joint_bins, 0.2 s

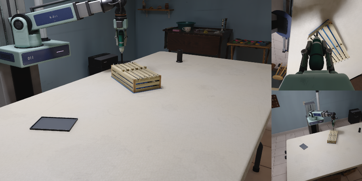R joints -33 102 45 45 2 -102 98, 498 299 196, -1 2 -100, 90 43 0, 30. Torso joints 580. Base. Camera 1405 -873 449, -53 77 -35, 82 57 -1

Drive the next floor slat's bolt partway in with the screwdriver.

128 128 128 128 128 128 128 1 128 128 128 128
